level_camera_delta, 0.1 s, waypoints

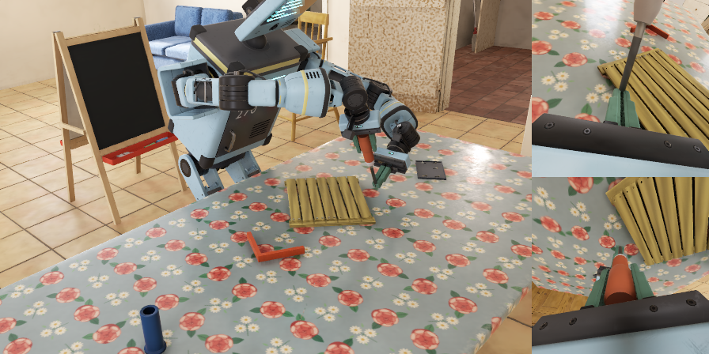R 273 591 1430, 27 91 32, -94 18 29, 34. L 324 738 1490, -56 51 -66, -77 -1 64, 3. Base. Camera 810, -2 43 90, 100 4 0

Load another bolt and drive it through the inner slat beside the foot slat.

R499498499500500501466 L499497499499500500503 B500500500
